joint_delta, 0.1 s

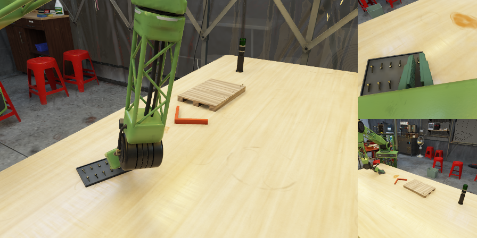R joints 9 60 130 63 51 -22, 555 88 21, -34 76 -55, 86 49 15, 12. Torso joints 688. Base. Camera 689 -632 506, 6 89 -45, 100 -7 0

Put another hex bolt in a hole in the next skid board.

R499504499503499496500 B500500500
